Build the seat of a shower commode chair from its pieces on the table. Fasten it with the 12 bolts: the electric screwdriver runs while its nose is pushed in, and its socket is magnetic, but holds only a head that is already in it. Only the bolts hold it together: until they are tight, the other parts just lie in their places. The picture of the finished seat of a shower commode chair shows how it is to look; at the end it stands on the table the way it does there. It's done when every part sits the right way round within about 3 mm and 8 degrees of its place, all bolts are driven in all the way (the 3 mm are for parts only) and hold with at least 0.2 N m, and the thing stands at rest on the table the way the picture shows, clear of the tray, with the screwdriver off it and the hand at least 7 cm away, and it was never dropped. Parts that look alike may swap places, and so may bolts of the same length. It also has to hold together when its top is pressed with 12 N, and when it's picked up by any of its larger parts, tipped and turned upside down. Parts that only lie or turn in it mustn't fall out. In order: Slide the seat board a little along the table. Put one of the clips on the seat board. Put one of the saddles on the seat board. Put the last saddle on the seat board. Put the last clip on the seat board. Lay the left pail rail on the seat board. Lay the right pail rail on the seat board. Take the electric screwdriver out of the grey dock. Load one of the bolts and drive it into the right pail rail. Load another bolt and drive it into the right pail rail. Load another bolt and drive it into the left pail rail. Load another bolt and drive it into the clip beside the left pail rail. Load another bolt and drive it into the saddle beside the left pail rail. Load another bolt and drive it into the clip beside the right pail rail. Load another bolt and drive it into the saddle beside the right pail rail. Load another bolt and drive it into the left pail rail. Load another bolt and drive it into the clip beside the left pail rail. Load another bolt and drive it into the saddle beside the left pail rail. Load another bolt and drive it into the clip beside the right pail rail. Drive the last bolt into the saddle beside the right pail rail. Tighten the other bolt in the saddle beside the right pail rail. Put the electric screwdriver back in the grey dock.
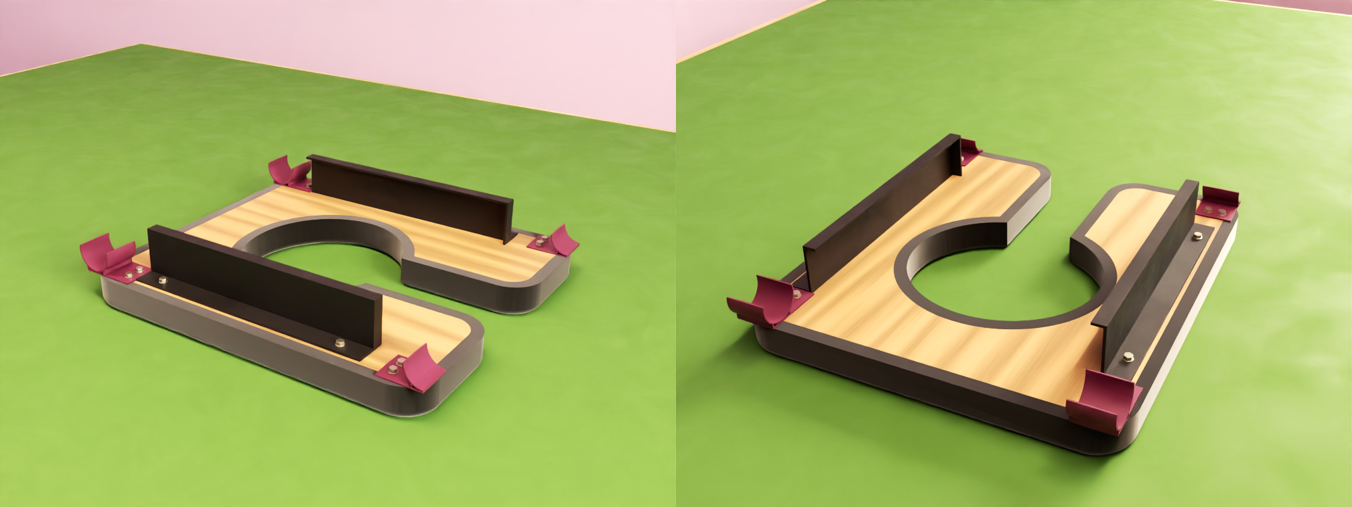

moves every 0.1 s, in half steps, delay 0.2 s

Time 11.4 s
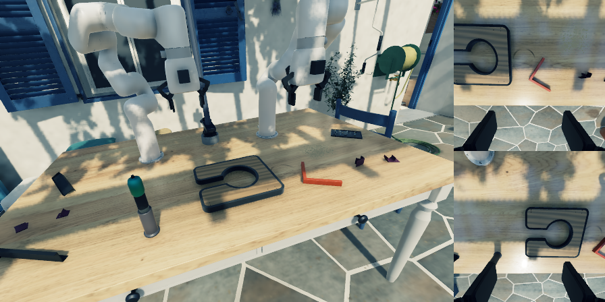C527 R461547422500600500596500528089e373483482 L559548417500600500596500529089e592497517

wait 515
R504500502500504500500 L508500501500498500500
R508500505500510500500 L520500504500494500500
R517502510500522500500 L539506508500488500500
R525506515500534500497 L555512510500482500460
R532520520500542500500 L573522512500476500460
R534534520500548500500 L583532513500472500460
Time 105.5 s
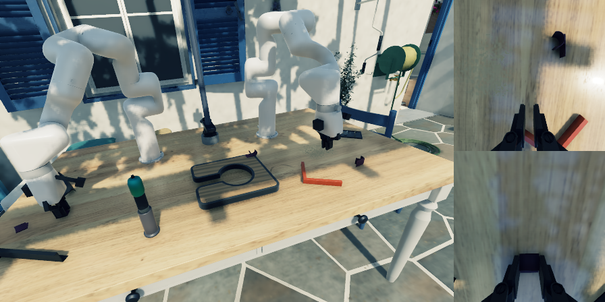C527 R342618386500600500534500406028e396491445 L601600434518598509538501407012e553483512

L585526473501496492500
L571536478501498494500
L554540484501498494500
L531536489
R500500500 L513526493
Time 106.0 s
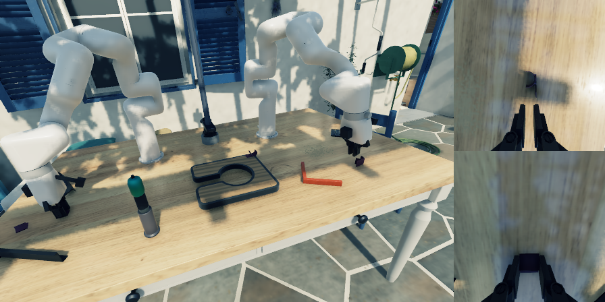C527 R342619386500600500534500406028e396491445 L621608428523597511541501409012e552491492

L506514499
hold
hold
hold
hold
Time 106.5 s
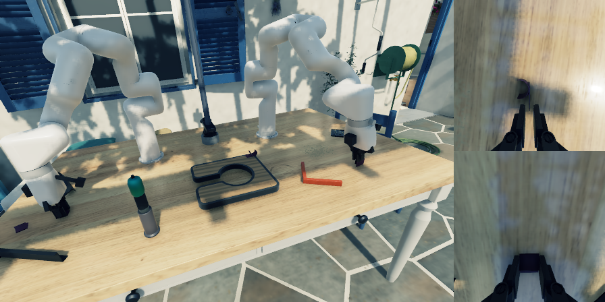C527 R342619386500600500534500406028e396491445 L622611428524597511541500409012e552493488

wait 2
R502496500
R502488500
R508470501500506502500
R518454500500514500500e505480543
R532442502500524500500 L500502500
R550436506502534500500
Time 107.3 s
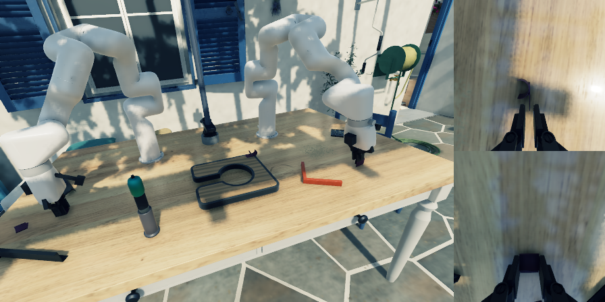C527 R344614386500600500531500405028e396488451 L622610428524597511541500409012e552493489

R558446506502542500500
R565466509502544500500
R567478511502548500500e411494575
R573486510500554500500
R582488507498558500500
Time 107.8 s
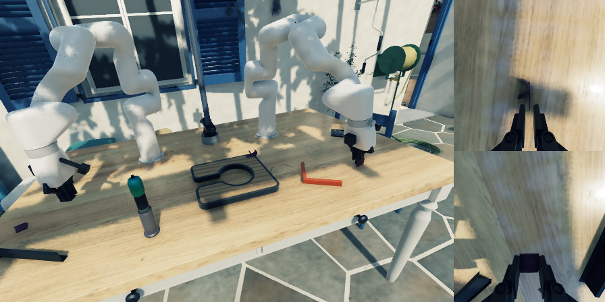C527 R358601387500600500496500400028e380483473 L622611428524597511541500409012e552493488

R585498513500562498500
R587500516500564500500
R584502519500564500500
R582500521500562500500
R580500525500562498500
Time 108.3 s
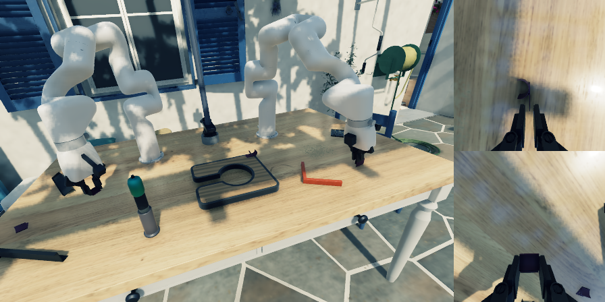C527 R380600391499600500444500417028e377483480 L622611428524597511541500409012e552493488

R580500527500562500500
R577500531500564500500
R575498532500562500500
R572498538500562498500
R572498540498564498500
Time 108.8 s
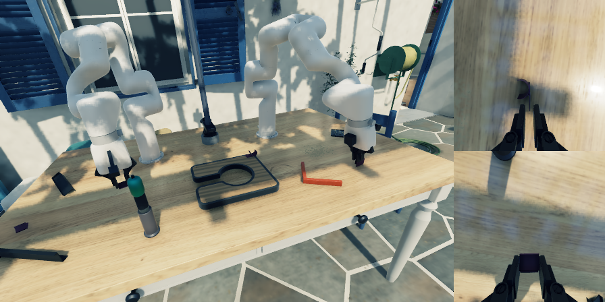C527 R401600398499600501407499463028e378483484 L622611428524597511541500409012e552493488

R568500544500564500500
R571500548500564500500
R569500550500562500500
R568502554500562500500
R566500556500564498500e494502513
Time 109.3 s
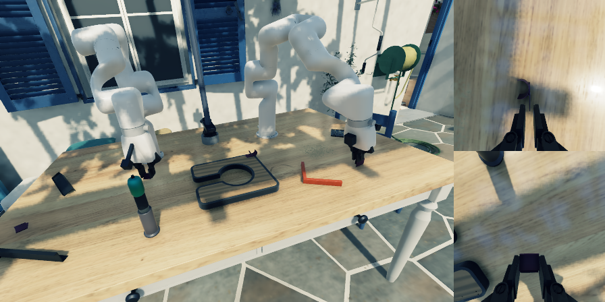C527 R422599411499600500403499526028e378483489 L622611428524597511541500409012e552493488

R562500557500564498500
R564498559500564498500
R562502559500562500500
R564510561500562500500
R560520559500558500500
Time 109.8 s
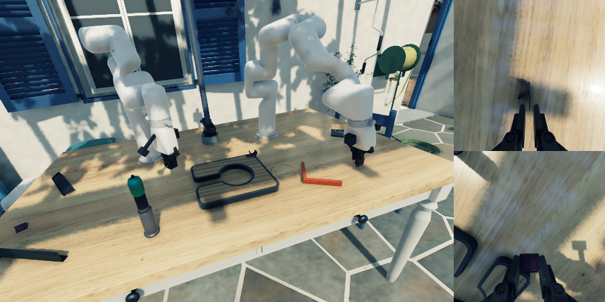C527 R438599425499600500431500572028e379483493 L622611428524597511541500409012e552493488

R549530552500550498500
R538534538500540498500
R523534525500526498500
R513528513500514498500
R504522504
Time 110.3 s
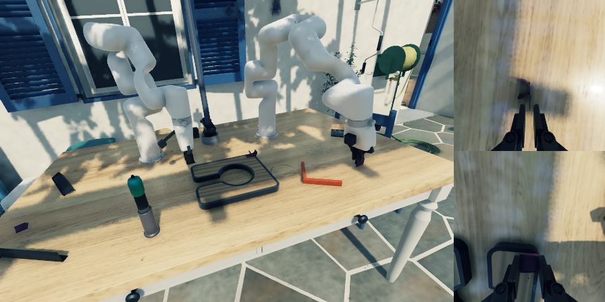C527 R451606439499600500470500595028e386482489 L622611428524597511541500409012e552493488

R502514500
hold
R500502500
hold
hold
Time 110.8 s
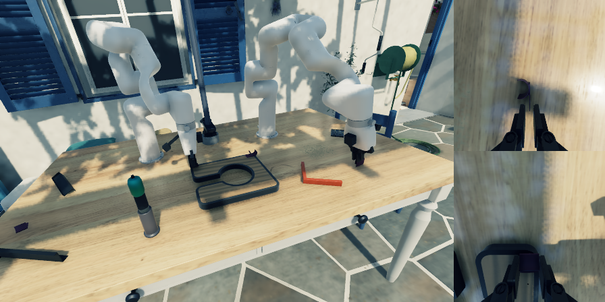C527 R452610440500600500474500596028e389482487 L622611428524597511541500409012e552493488

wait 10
R498504498500498500500
R498508498
R498510500
R500506500
hold
R500502500
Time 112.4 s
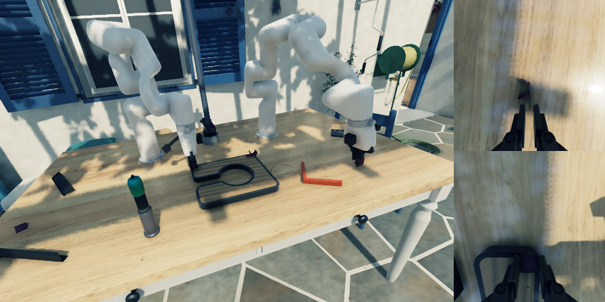C527 R452612439500600500473500596028e390482485 L622611428524597511541500409012e552493488

hold
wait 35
R500500500500500500514
R500500500500500500513
hold
hold
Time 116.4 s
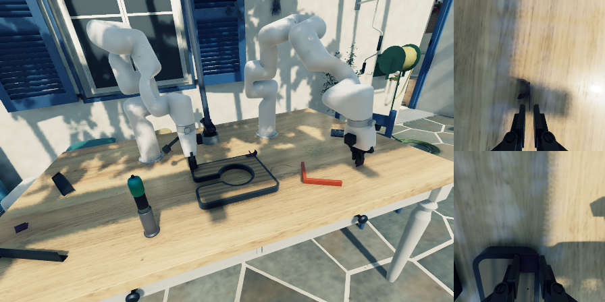C527 R452612439500600500473500596035e390482485 L622611428524597511541500409012e552493488

hold
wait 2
R500498500
R500492500
R500478498
R497466494500498500500
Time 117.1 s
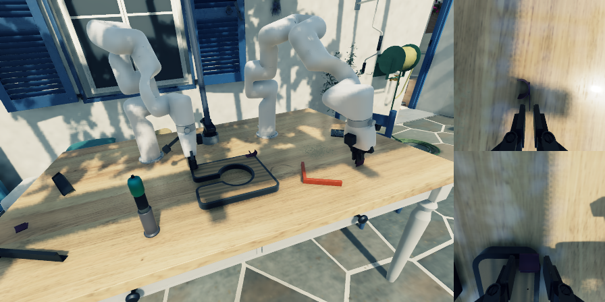C527 R452612440500600500473500596041e390482486 L622611428524597511541500409012e552493488

R489458489500494500500
R476458477500488502500
R462464462502480502500
R445474450502474500505
R432486438500468500500e479504504
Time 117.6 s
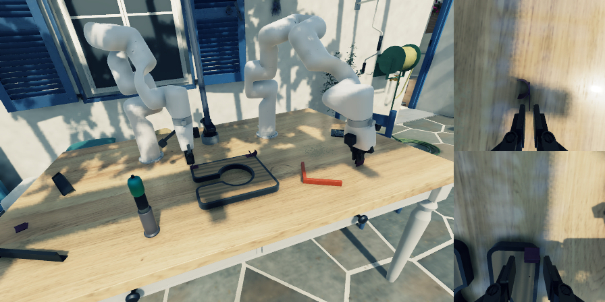C527 R448602436500600500466500594041e381483493 L622611428524597511541500409012e552493488

R425496433500464500500
R421500433500462502500
R419500433500464502497
R420500437500464500500
R418500437500464500500
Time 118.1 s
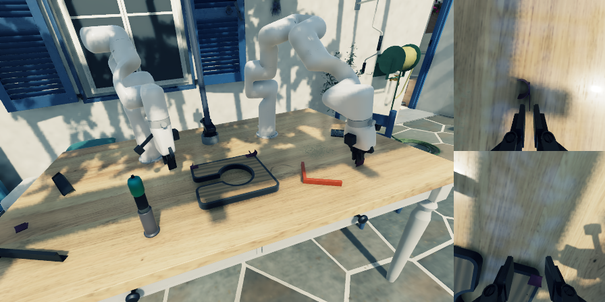C527 R427600417500600500436499577046e379483493 L622611428524597511541500409012e552493488

R420500441500462502500
R416500440498462502500
R414500444498462500500
R413500446500462500500
R411500448500462500500
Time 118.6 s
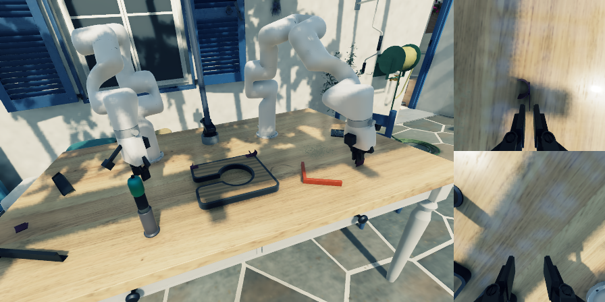C527 R405600401500600500413500550043e380482487 L622611428524597511541500409012e552493488

R411500452500462502500
R409500454498464502500
R406500455498462500500
R404500461500462500500
R405498463500462500500
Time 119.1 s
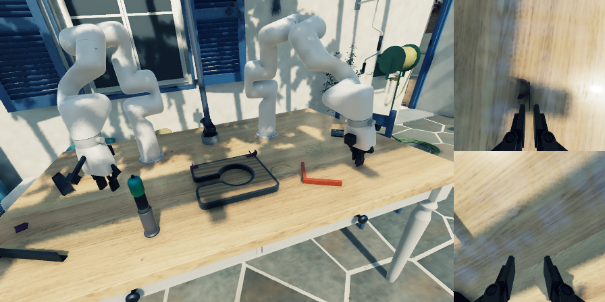C527 R383600389500600500402500521043e384482477 L622611428524597511541500409012e552493488

R405498467498462500500
R403500471498462500500
R398500473500462502500
R402500475500464502500
R402500475498464500500e513520435
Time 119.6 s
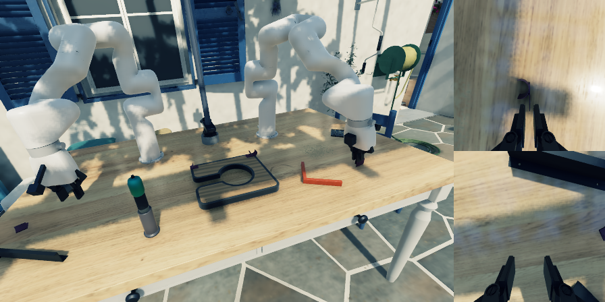C527 R354599380500600500402500481043e389484463 L622611428524597511541500409012e552493489

R404504479500464500500
R405508481500464500500
R407518484500466500500
R417530485498470500500
R431540488498474500500
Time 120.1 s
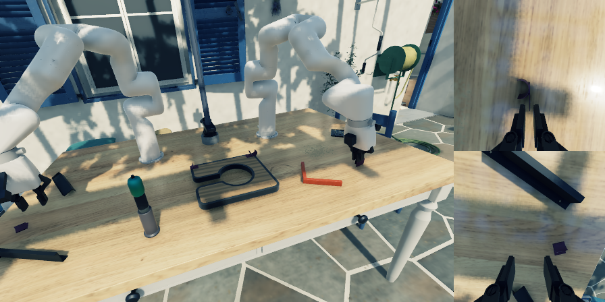C527 R330600374501600500412501453043e388491445 L622611428524597511541500409012e552493488

R449540490498482502500
R467538492498488502500
R486526496500494500500
R492514499
hold
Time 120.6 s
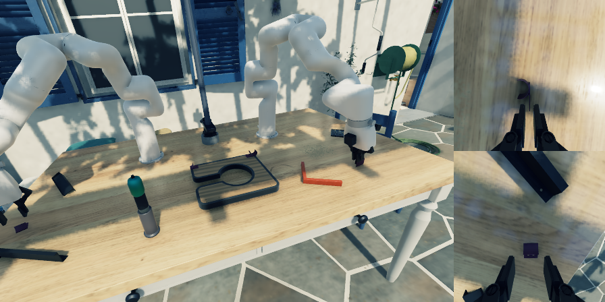C527 R316611372501600500422500438043e382498435 L622611428524597511541500409012e552493488

hold
hold
hold
hold
hold
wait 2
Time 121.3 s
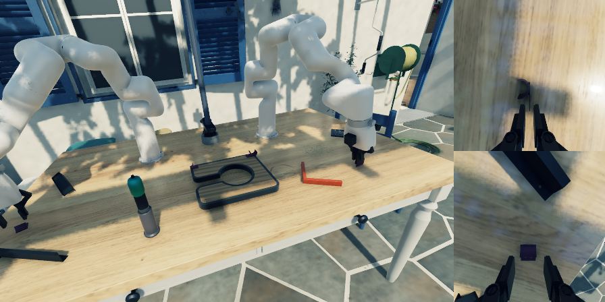C527 R315612372501600500422500437043e382499435 L622611428524597511541500409012e552493488

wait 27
R500504500
R500510502
R502518502
R502524502
R502524502
R500522502
R500514500
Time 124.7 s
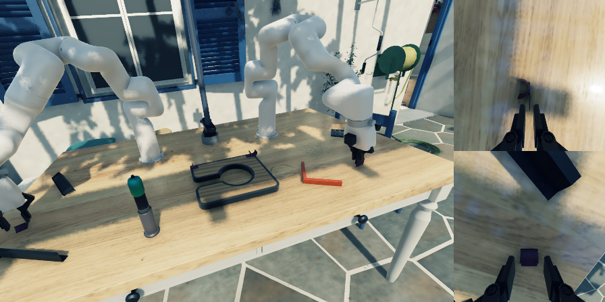C527 R316616372501600500422501437043e382500433 L622611428524597511541500409012e552493488

R502510500
R498502498
hold
hold
R500498500500500500460
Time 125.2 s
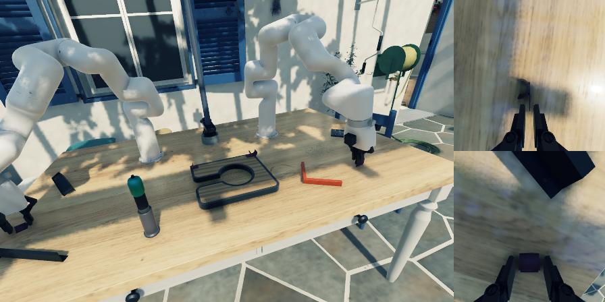C527 R316619372501600500422500437043e381501432 L622611428524597511541500409012e552493488

R500498500500500500460
R500500500500500500460
R500500500500500500464
hold
hold
hold
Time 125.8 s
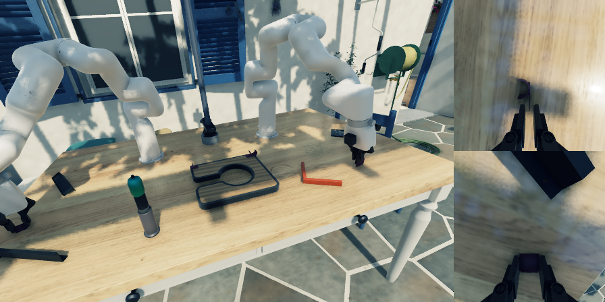C527 R316619372501600500422501437028e381501432 L622611428524597511541500409012e552493488

hold
hold
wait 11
R500494500
R500484500
R502464498
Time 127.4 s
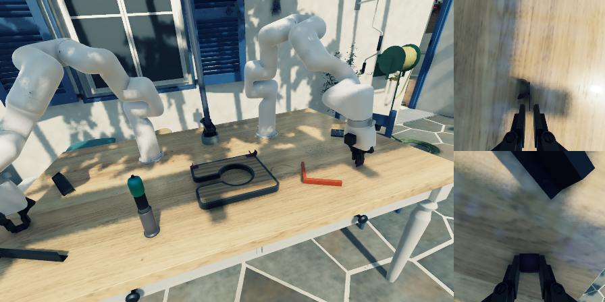C527 R316618372501600500422501437028e381501432 L622611428524597511541500409012e552493488

R506446501500502500500
R510424501500504500500e518470534
R514410504502504500500
R516398502502506500500
R516394502502506500500
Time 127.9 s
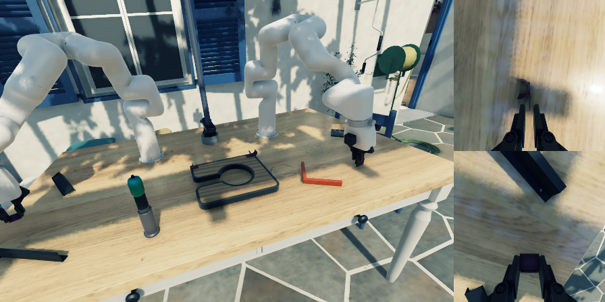C527 R318602372500600499421500439028e385494440 L622611428524597511541500409012e552493489

R518392502502506498500
R520390498500506498500
R518392500502508498500
R518394502502508500500
R528402501502510500500
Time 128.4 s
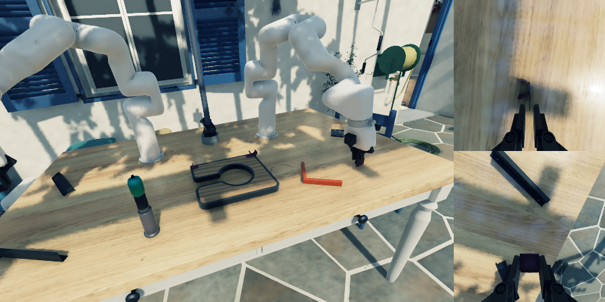C527 R323571373500600499417500445028e386487455 L622611428524597511541500409012e552493488

R538418502502514500500
R560442503502520498500
R576460502500528500500
R592484504502534500500
R604494504502538500500
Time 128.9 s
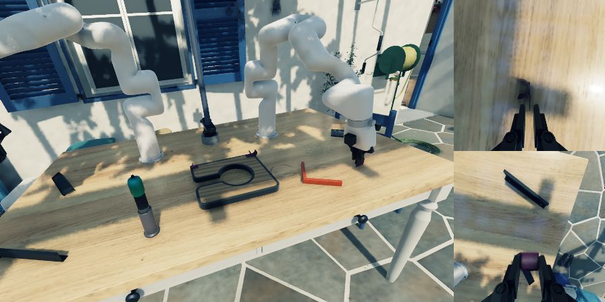C527 R338554374500600499408500462028e385483468 L622611428524597511541500409012e552493488

R608498508502540500500
R608498508500540500500
R608498508500540500500
R606500508500540498500
R610500508500540498500
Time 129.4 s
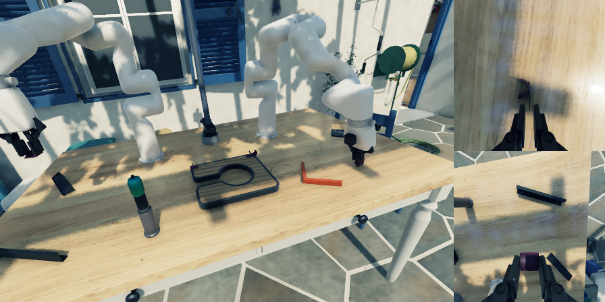C527 R363553375500600500400500495028e383482480 L622611428524597511541500409012e552493488

R604500507500540500500
R608500506500540500500
R610498506500540500500
R608498508500540498500
R610500508500542498500
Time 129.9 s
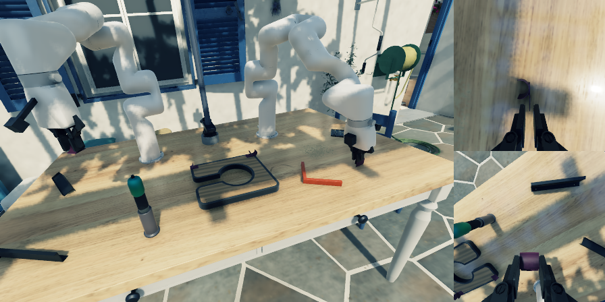C527 R392553377500600500405500532028e384482483 L622611428524597511541500409012e552493488

R606502506500540500500
R610500506500540500500
R610500508500540500500
R610500508500540500500
R604500505500540500500
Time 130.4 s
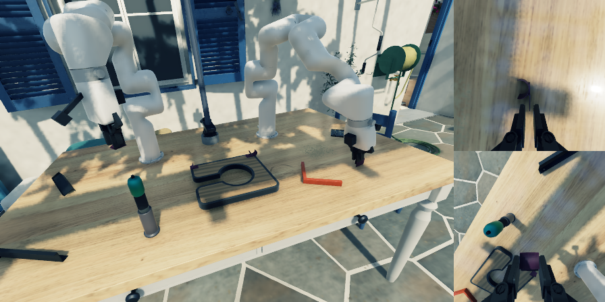C527 R422553379500600500424500565028e388481480 L622611428524597511541500409012e552493488

R608500508500540498500
R604506509500538500500
R596514507500536500500
R582532505500532500500
R566552503498526498500
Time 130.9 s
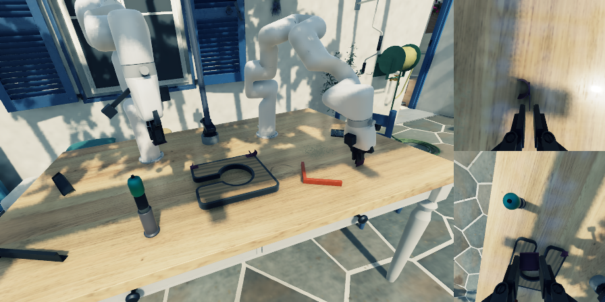C527 R449555381500600501452499587028e396482473 L622611428524597511541500409012e552493489

R548576501500518498500
R532594502500512500500
R520604502498508500500
R518606502498506498500
R516606502498508498500
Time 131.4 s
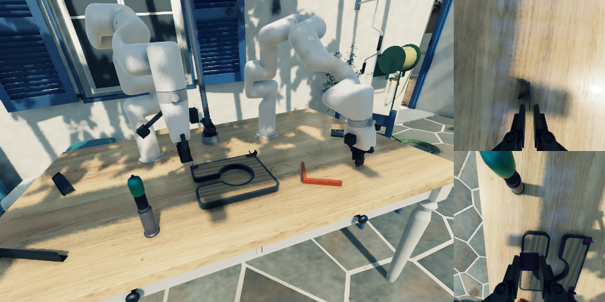C527 R463578382500600501467499594028e402484465 L622611428524597511541500409012e552493488

R516606502498508500500e538518468
R516598502498506500500
R512590501
R508572501498502500500
R504552500500502500500
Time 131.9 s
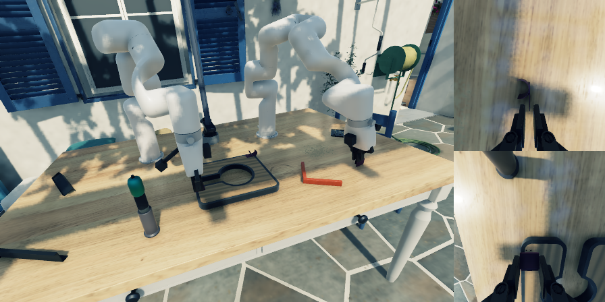C527 R467604382500600501473499596028e412489456 L622611428524597511541500409012e552493488

R502532498
R498520500
R500506500498500498500
hold
hold
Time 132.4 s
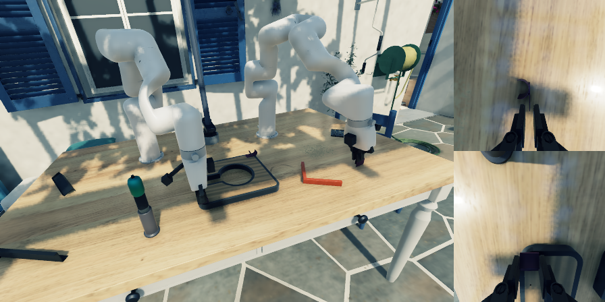C527 R468611382500600500474500596028e415492453 L622611428524597511541500409012e552493488

R500500500
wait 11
R500502500502498498500
R500502500502496496500
R500504500
hold
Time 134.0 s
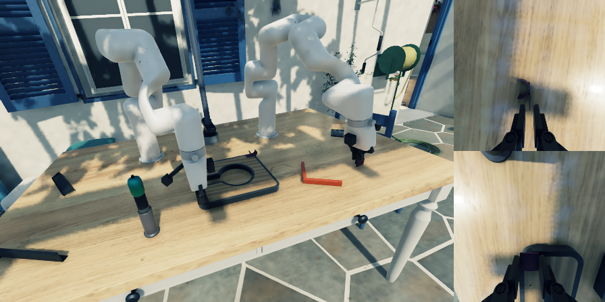C527 R468611382501600501473499596028e414492452 L622611428524597511541500409012e552493488

R500504500
hold
hold
hold
hold
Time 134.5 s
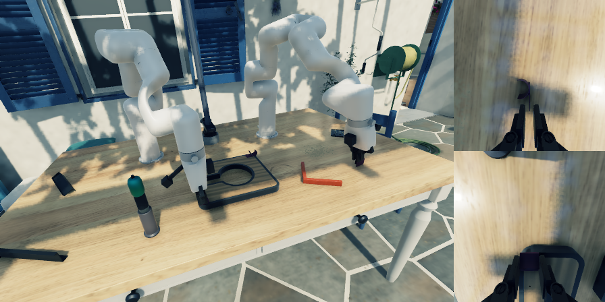C527 R468611382502600501472499596028e415492452 L622611428524597511541500409012e552493488

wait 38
R500502500500500500514
R500502500500500500513
hold
hold
hold
R500496500
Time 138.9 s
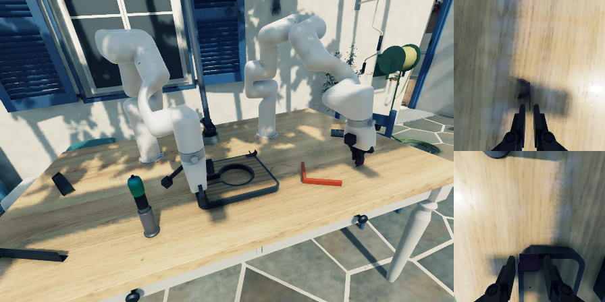C527 R468612382502600501472499596041e415492452 L622611428524597511541500409012e552493488

R500494500 L500502500
R500486500 L500510498
R500476500 L500518500
R494458499 L500522500500498500500
R483448504 L502522500
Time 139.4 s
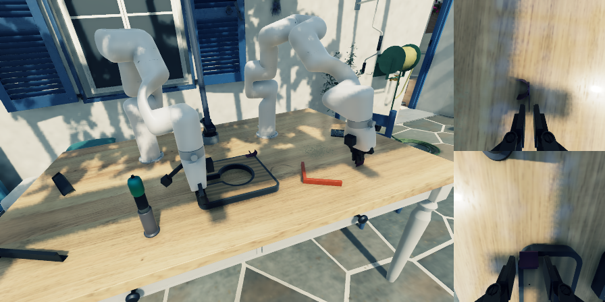C527 R467608382502600501472500596041e413491453 L622613427524597511541500409012e552494487

R467440506 L500520500
R452438513 L500516500498500500500
R436436513 L500510500
R427440520500500502500 L500506500500500500488
R419438519
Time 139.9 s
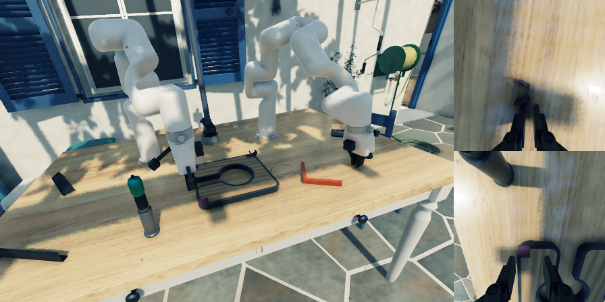C527 R458593385502600501472500596041e404485464 L622617427524597510542500409012e553496484

R422440517
R418442517502500502500
R420440517
R426444518
R436454515
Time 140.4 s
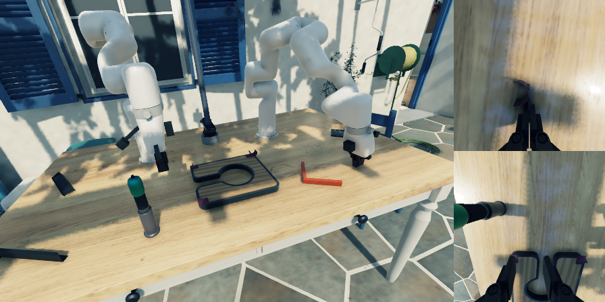C527 R434575390502600500472501596041e389481480 L622618427524597510542500409001e553496484

R450464513502500502500
R467474506
R483486504
R494494501500500502500
hold
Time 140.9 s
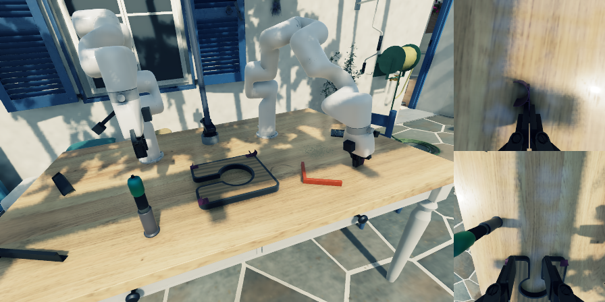C527 R424568393501600500472500596041e383482488 L622618427524597510542500409001e553496484

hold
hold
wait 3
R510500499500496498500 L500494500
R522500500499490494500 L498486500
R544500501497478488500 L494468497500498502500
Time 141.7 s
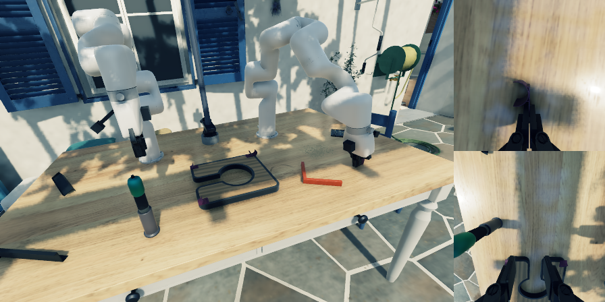C527 R424568393500600500472500596041e384482488 L622618427524597510542500409001e553496484

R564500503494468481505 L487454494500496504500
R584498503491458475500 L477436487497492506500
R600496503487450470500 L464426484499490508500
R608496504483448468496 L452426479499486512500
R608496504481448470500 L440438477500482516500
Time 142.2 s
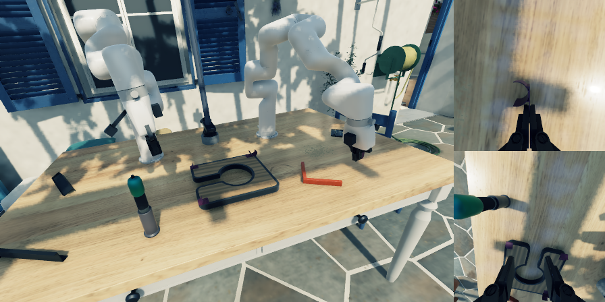C527 R441568393517599498447511584046e383482486 L618606426520597510545500411001e552490493

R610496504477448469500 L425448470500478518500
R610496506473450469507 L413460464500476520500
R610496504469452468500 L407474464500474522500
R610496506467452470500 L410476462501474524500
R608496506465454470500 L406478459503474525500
